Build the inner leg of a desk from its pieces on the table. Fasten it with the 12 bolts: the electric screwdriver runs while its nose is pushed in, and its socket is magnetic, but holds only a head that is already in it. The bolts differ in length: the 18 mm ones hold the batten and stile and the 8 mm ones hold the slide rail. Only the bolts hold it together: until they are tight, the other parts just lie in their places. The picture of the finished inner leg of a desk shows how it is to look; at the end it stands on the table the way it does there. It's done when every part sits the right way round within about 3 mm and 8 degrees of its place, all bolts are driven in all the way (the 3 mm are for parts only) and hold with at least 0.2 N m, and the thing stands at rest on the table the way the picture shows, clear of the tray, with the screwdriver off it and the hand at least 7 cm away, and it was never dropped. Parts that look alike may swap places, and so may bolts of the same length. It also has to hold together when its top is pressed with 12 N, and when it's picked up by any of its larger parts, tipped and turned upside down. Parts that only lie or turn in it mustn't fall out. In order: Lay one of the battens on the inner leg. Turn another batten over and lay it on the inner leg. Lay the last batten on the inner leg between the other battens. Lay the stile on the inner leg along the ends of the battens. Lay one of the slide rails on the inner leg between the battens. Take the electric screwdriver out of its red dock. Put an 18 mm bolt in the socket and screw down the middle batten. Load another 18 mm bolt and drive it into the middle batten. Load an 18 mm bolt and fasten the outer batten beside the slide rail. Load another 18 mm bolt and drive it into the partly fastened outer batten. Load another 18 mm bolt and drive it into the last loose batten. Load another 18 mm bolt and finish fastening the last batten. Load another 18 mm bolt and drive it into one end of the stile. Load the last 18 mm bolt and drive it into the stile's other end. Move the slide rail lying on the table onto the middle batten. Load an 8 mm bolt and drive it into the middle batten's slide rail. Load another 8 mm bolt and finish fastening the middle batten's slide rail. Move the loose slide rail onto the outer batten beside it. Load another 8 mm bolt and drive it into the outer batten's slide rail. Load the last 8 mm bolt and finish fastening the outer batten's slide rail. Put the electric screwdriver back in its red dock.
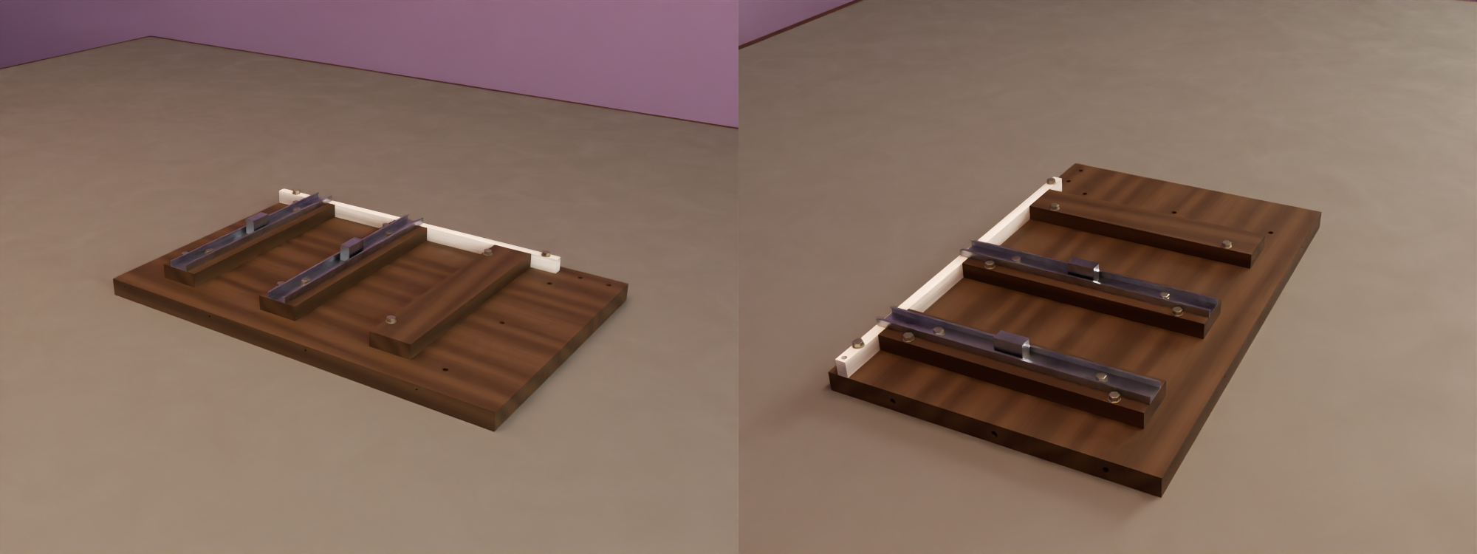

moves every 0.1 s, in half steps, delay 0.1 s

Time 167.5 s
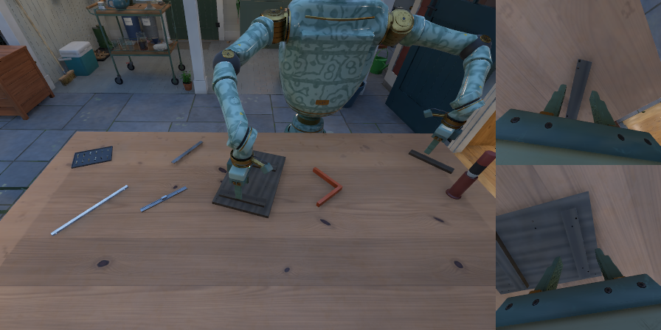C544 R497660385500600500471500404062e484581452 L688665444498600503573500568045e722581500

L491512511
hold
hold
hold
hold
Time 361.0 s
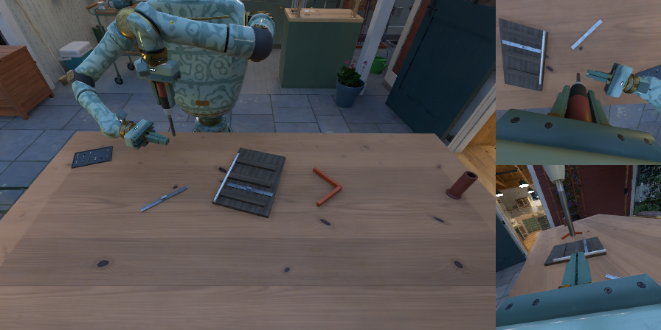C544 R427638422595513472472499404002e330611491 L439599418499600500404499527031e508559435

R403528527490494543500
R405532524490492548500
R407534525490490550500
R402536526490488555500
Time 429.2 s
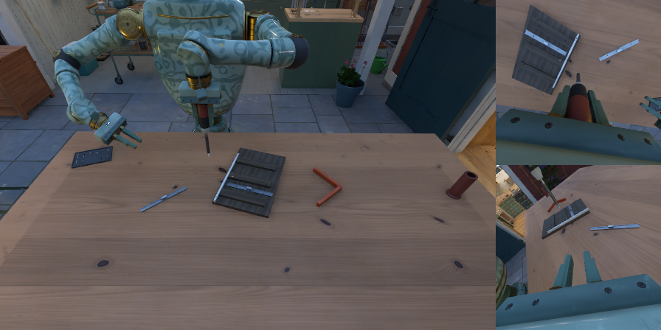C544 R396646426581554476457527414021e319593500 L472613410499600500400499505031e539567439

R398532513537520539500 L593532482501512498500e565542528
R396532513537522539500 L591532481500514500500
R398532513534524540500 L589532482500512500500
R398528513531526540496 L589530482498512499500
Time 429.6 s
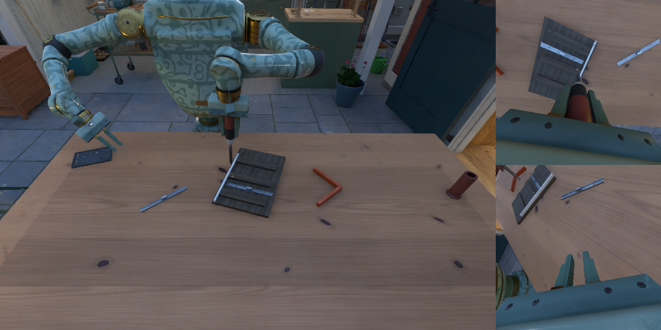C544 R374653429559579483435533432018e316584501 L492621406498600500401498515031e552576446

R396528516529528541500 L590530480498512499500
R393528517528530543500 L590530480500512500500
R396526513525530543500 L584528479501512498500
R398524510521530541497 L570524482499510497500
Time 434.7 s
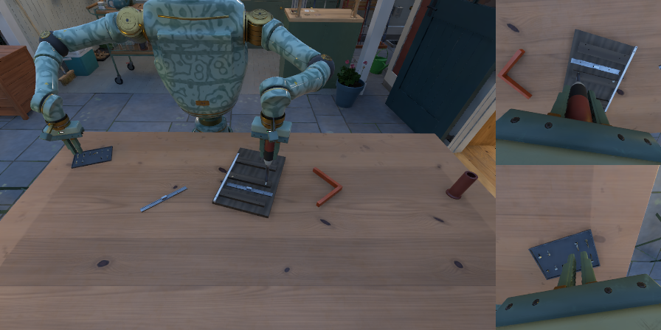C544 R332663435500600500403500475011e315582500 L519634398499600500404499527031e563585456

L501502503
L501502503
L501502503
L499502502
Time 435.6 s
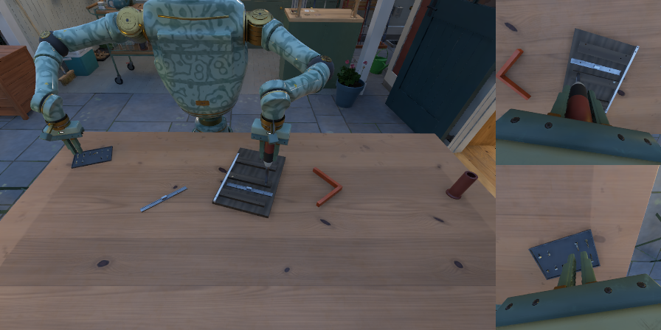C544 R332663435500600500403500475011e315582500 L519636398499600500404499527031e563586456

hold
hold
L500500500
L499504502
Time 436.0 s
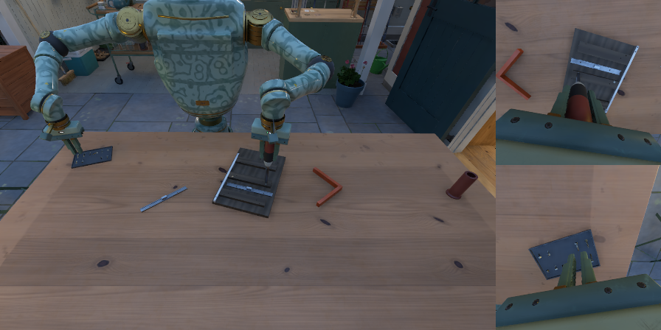C544 R332663435500600500403500475011e315582500 L519636398499600500404499527031e563586456

L499506502
L499506502
L499506502
L499506502
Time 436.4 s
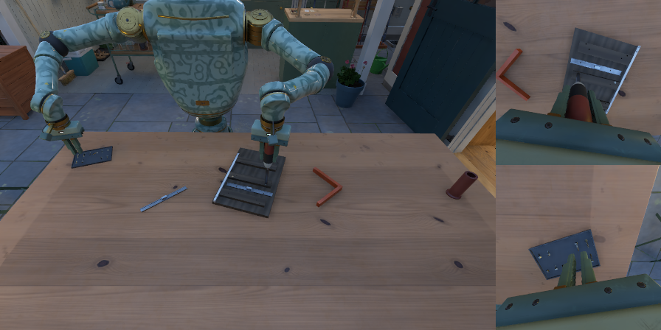C544 R332663435500600500403500475011e315582500 L519637398500600500404500527031e563587456

hold
hold
hold
hold
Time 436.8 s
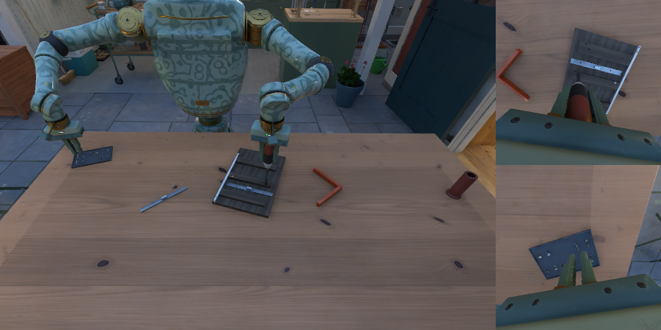C544 R332663435500600500403500475011e315582500 L519638398500600500404500527031e563587456

hold
hold
L499506502
L499508502
L501510503
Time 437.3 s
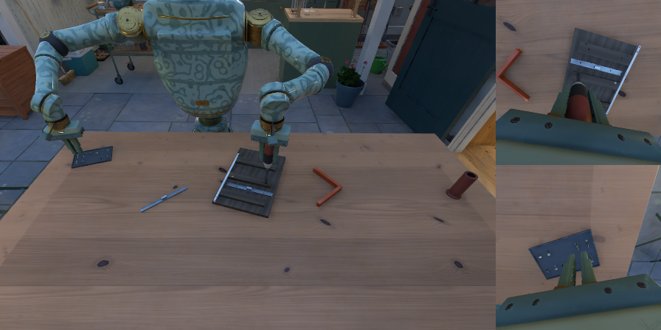C544 R332663435500600500403500475011e315582500 L519638399500600500404500527031e563587456

hold
L499508502
hold
hold
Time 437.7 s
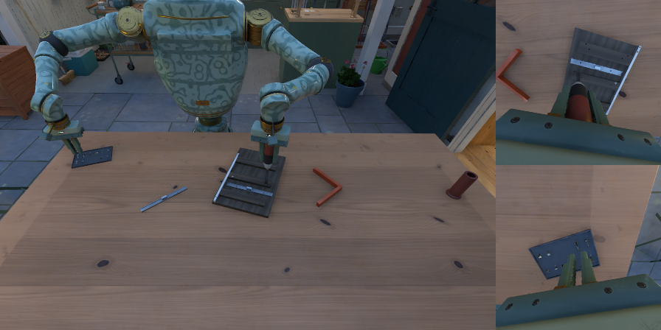C544 R332663435500600500403500475011e315582500 L518638399500600500404500527031e563588456

hold
hold
hold
L501510503
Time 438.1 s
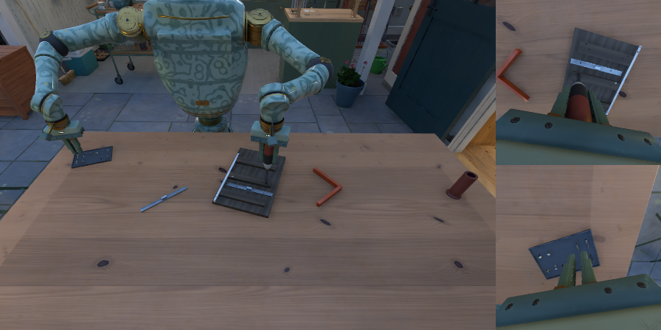C544 R332663435500600500403500475011e315582500 L518638399500600500404500527031e563588456

hold
hold
L499508502
hold
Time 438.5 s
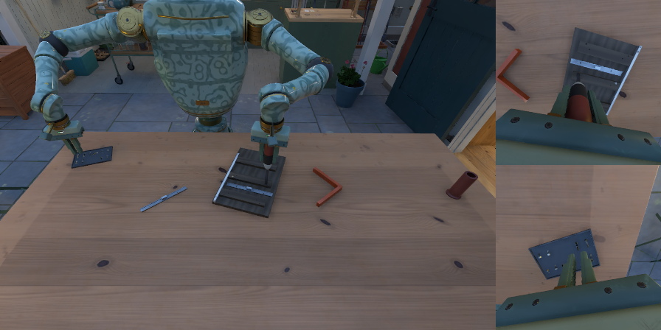C544 R332663435500600500403500475011e315582500 L519639399500600500404500527031e563588456

L499510502
hold
hold
hold
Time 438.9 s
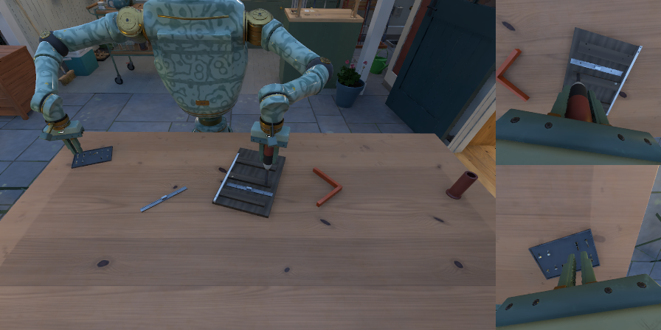C544 R332663435500600500403500475011e315582500 L518639399500600500404500527031e563588456

L501510503
hold
hold
hold
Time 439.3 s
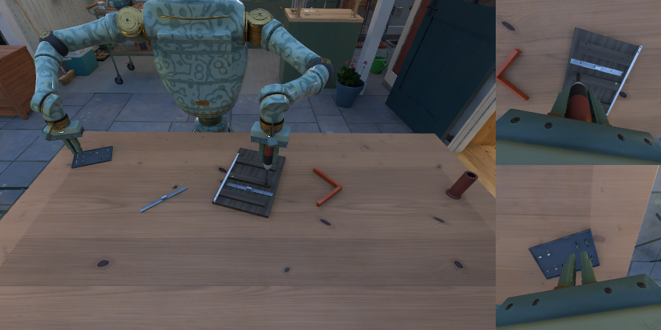C544 R332663436500600500403500475011e315582500 L519639399500600500404500527031e563588456

R500502500500500500503 L499510502
R500516500
R502530501500498500495
R502540501 L499510502
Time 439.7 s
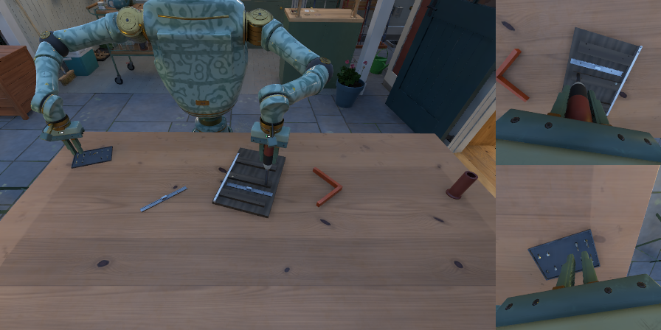C544 R332666436500600500403500475014e316583500 L518639399500600500404500527031e563588456

R500540500
R501530498
R501518498 L501510503
R503508499
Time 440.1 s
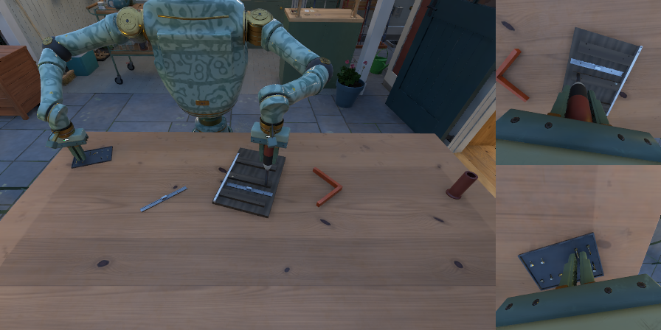C544 R332673435500600500403500474007e317587498 L518639399500600500404500527031e563588456

hold
R501500498 L499510502
hold
hold
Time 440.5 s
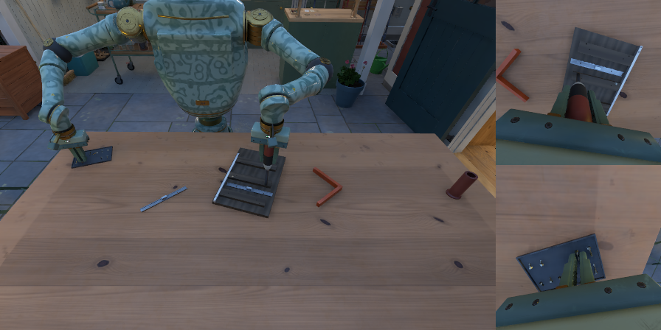C544 R332674435500600500403500474007e317587498 L518639399500600500404500527031e563588456

hold
L501510503
R500500500500500500493
L499510502
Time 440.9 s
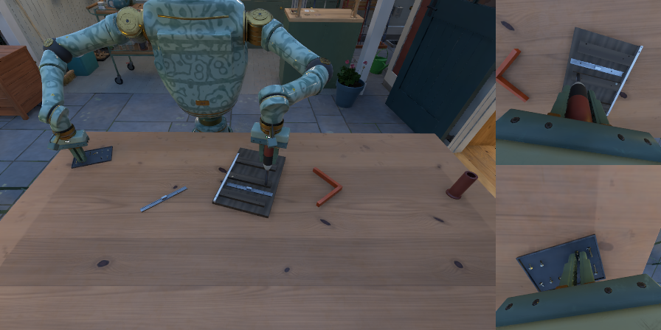C544 R332674435500600500403500474007e317587498 L519640399500600500404500527031e563588456

hold
L499510502
hold
hold
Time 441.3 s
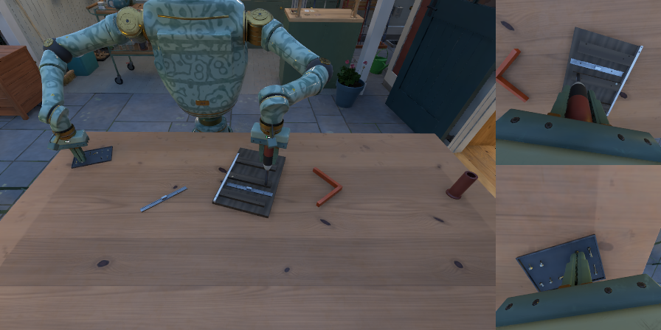C544 R332674435500600500403500474002e317587498 L518640399500600500404500527031e562589456

L501510503
hold
L499510502
L499512502
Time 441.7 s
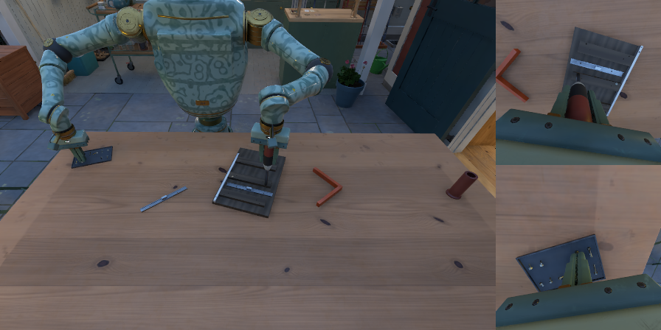C544 R332674435500600500403500474002e317587498 L519640399500600500404500527031e563589456

hold
hold
hold
hold
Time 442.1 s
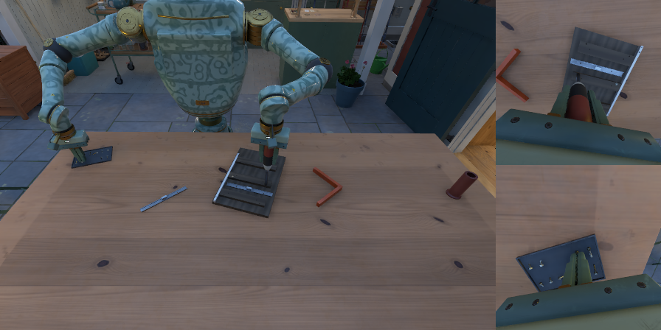C544 R332674435500600500403500474002e317587498 L518640399500600500404500527031e562589456

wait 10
R502496501
R502482501
R504464498
R515448495499496494500
R531442496497492489500
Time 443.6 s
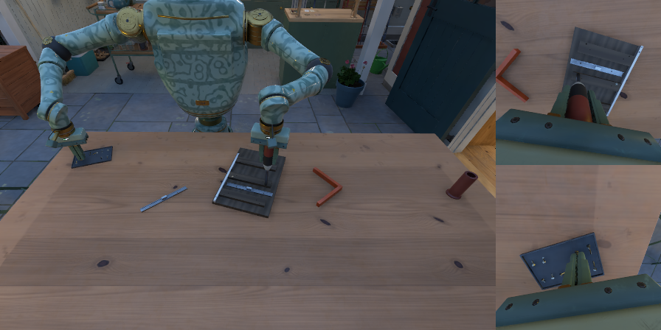C544 R333669435500600500403500474002e316584499 L518640399500600500404500527031e562589456

R554450493494486480500
R575464490490478470500
R595474483487472464500
R608478482482472461500
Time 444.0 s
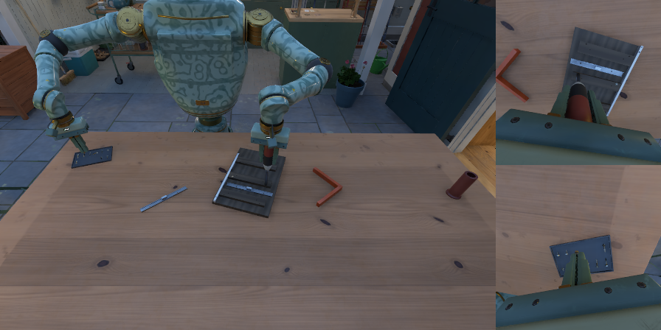C544 R346659433518598495409514461002e315581500 L518640399500600500404500527031e562589456

R615478481479472459500
R613478485476472459500
R605478485475474461500
R601478485475476464500
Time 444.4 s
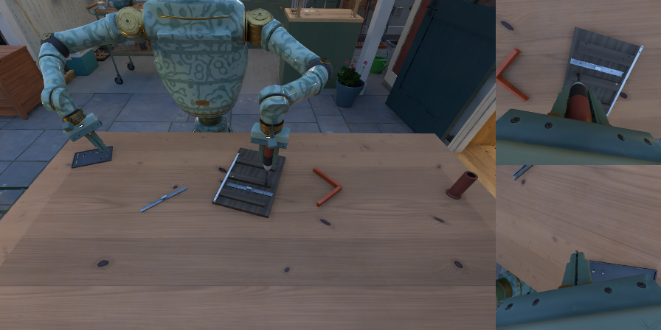C544 R369654429547587486426530440002e316585500 L518640399500600500404500527031e562589456

R599478484473478464500
R599476484470478465500
R604474484468478464500e517540487
R605474485466480463500
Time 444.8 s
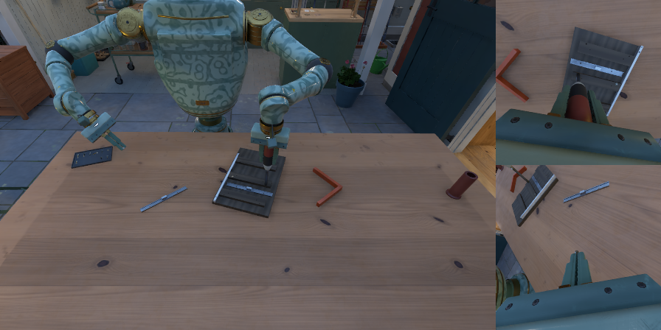C544 R391649426570569480446532422002e319593497 L518640399500600500404500527031e562588456

R607472483464484464500
R607472483462486463500
R601472485463488465500
R594472485463490468500
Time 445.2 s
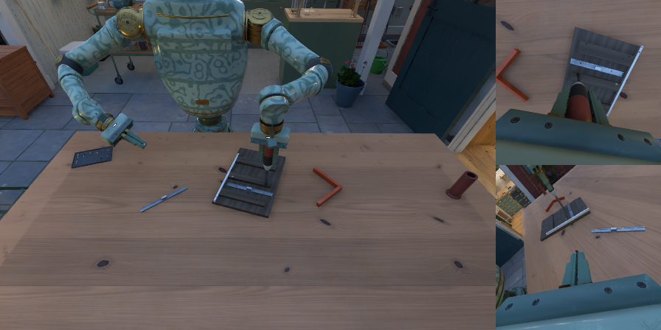C544 R413643422587542475464521409002e327607494 L518640399500600500404500527031e562588456

R590474487465492469500 L501510503
R583476490468494471500
R565482493474498477500
R544488497483500485500
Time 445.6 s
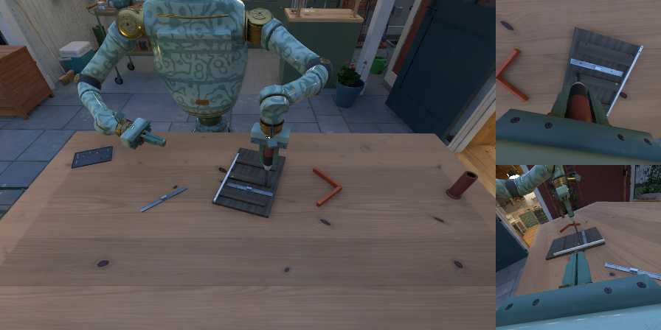C544 R432638420595516473472504404002e339622493 L519640399500600500404500527031e562588456

R522494499493500493500 L499510502
R506498499497500498500
hold
hold
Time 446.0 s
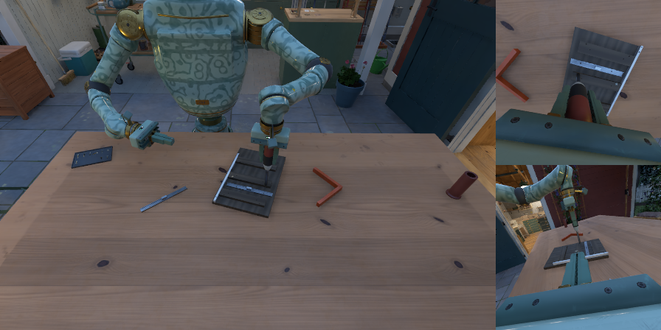C544 R436637419596509473472500404002e342625494 L519640399500600500404500527031e562588456

hold
hold
L499506502
L501502503
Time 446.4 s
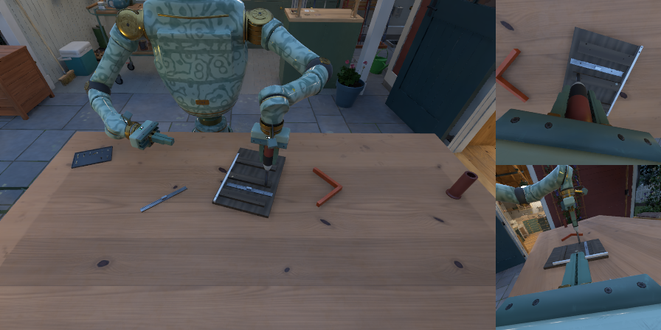C544 R436637419596509473472500404002e342625494 L519640399500600500404500527031e562588456

L501500503
L501500503
L499504502
L499510502
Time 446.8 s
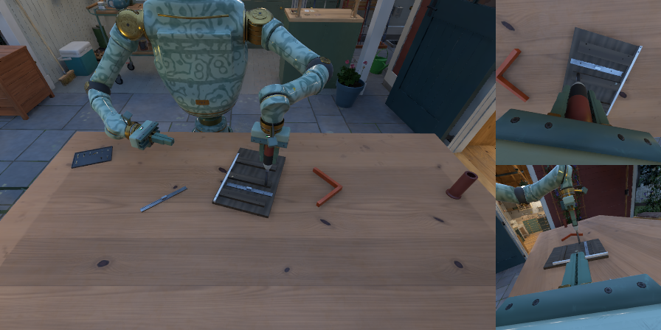C544 R436637419596509473472500404002e342625494 L519639399499600500404500527031e563588456

L499512502
L499514502
hold
hold
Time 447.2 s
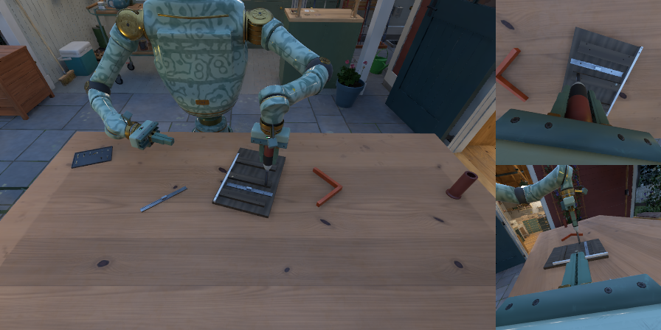C544 R436637419596509473472500404002e342625494 L519640399500600500404500527031e562588456

hold
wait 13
L499506502
L501500503
L501498503499498502500
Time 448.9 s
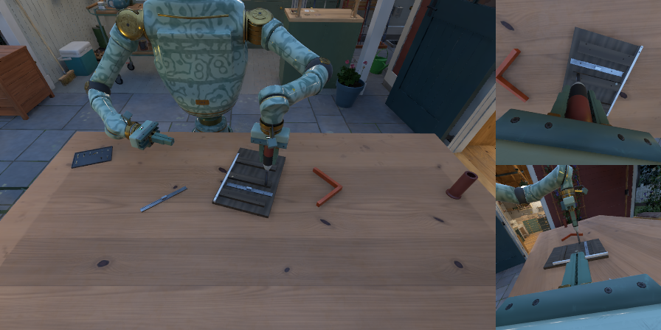C544 R436637419596509473472500404002e342625494 L519639399500600500404500527031e562588456

L501500503499496502500
L499498502502494501500
L499496502502494501500
L499494502
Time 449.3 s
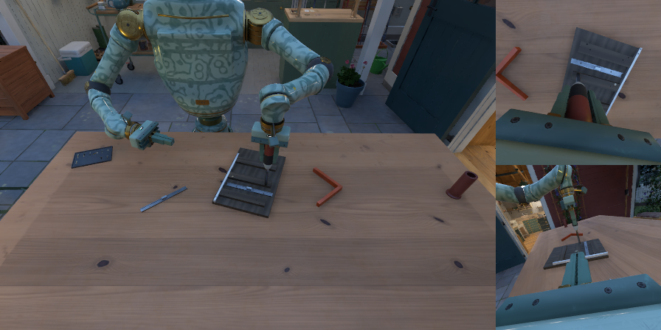C544 R436637419596509473472500404002e342625494 L519639399499600500403499524031e563588457

L499490502500498500500
L499488502
hold
hold
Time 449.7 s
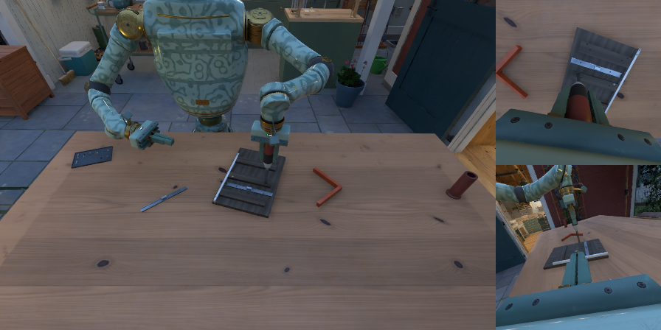C544 R436637419596509473472500404002e342625494 L518638399499600500403499523031e563587456

hold
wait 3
L499490502
L497466501
L486446503
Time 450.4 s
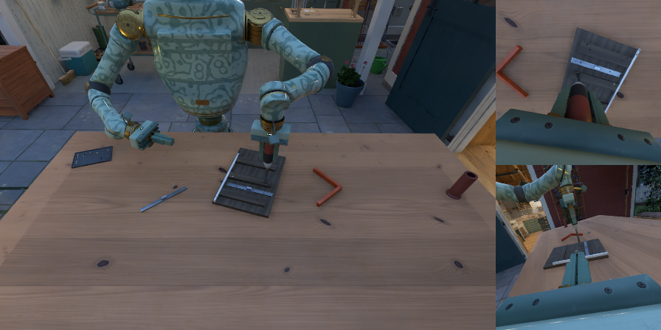C544 R436637419596509473472500404002e342625494 L518635399499600500403499523031e563585456

L457442513
L429448520
L419454521500502500500
L417460520
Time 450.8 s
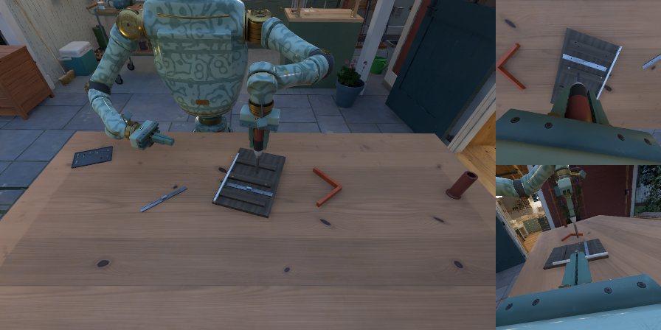C544 R436637419596509473472500404002e342625494 L506624402500600500403500523031e559579451

L417462520
L417462520500502500500
L416462521
L416462521502502501500
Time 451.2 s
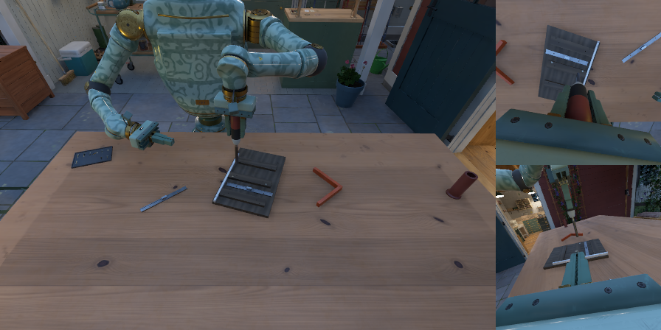C544 R436637419596509473472500404002e342625494 L488616406500600500403500524031e549572444

L416460521502502501500
L415458520499502502500
L416458519
L419460518500502500500
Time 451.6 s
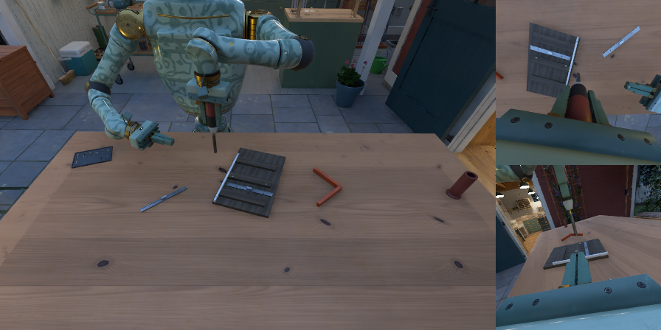C544 R436637419596509473472500404002e342625494 L469607411499600500403499525031e536565438

L421462517
L421466517499502502500
L416468521499502502500
L414474525
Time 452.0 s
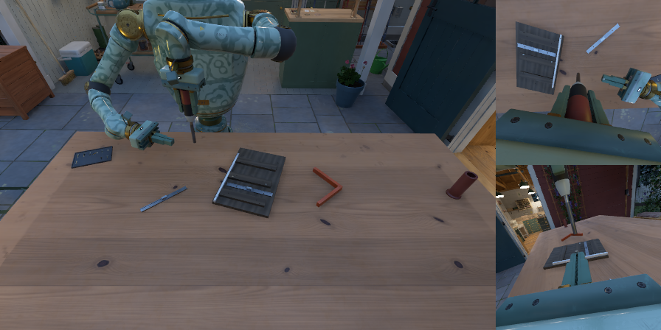C544 R436637419596509473472500404002e342625494 L452600415500600500404500527031e520558436

L420486523
L436498517
L467500508
hold
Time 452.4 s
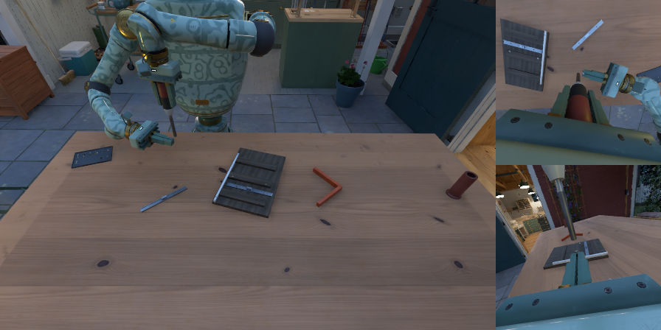C544 R436637419596509473472500404002e342625494 L438599418500600500404500527031e508556436

hold
hold
hold
hold
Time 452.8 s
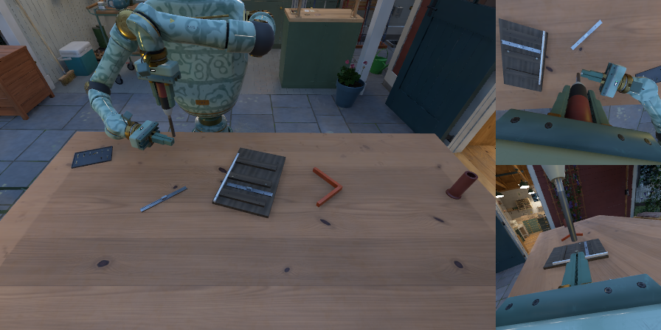C544 R436637419596509473472500404002e342625494 L438599418499600500404499527031e508556436

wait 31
L496500502
L490504505
L484508507
L484510507
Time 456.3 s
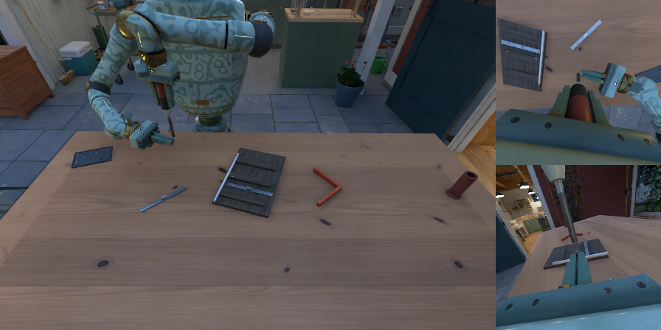C544 R436637419596509473472500404002e342625494 L437600419499600500404499527031e507556436

L489510503
L494508501
L499506502
L501504503
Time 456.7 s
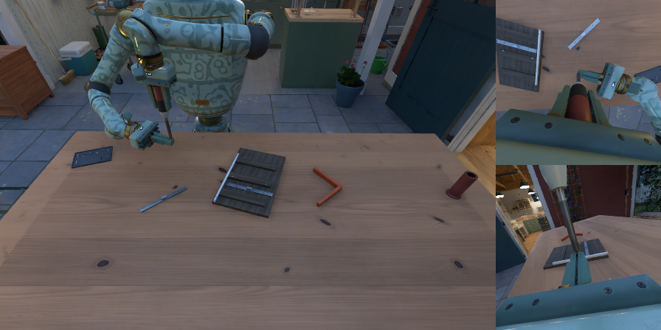C544 R436637419596509473472500404002e342625494 L435603419499600500404499527031e505558436

L502504501
hold
hold
L500502500
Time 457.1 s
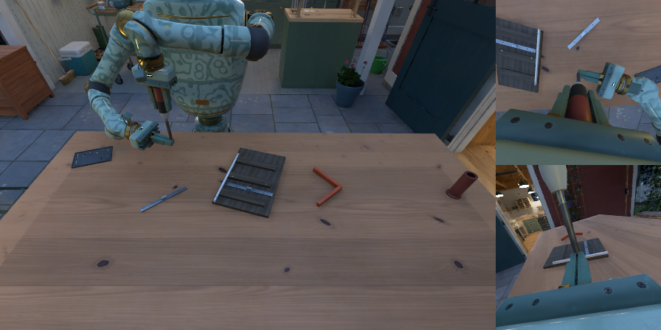C544 R436637419596510473472500404002e342625493 L435603419499600500404499527031e505558436

hold
L502502501
hold
hold
L502502501500512500500
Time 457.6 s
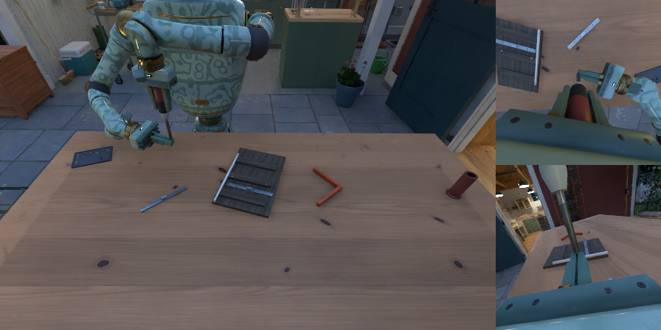C544 R436637419596510473472500404002e342625493 L435603419499600500404499527031e505559436

L503500502500532500500
L503498502500546500500
L501498503498550499500
L496500502500552500500e489526498
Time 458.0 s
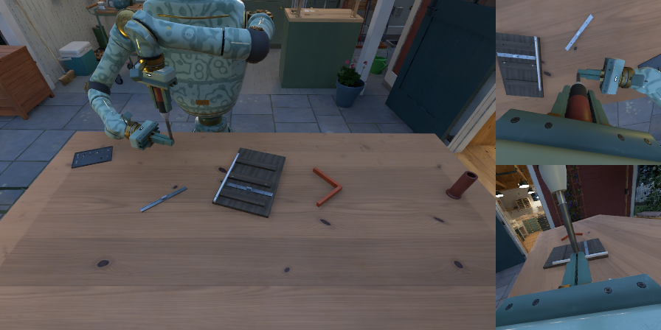C544 R436637419596510473473500404002e342625493 L435603419499600500413499550031e505562435

L496498500500552500500
L498498499500550500500
L501496498502550501500
L503498499499524502500
